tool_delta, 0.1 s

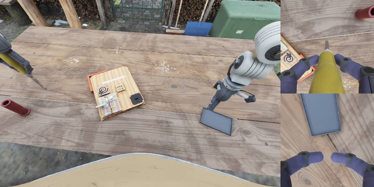R 318 474 247, 0 100 -1, -64 0 -77, 11, tips 0 -14 130, 0 13 131. L -443 326 316, -2 100 -2, -98 -1 19, 22, tips 0 19 145, 0 -20 146. Base. Head 0 57. Camera 591, 0 84 54, 100 0 0

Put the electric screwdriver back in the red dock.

R499500500500500500499i500500500 L500501500500500500485t500470484i500543474 B506553535
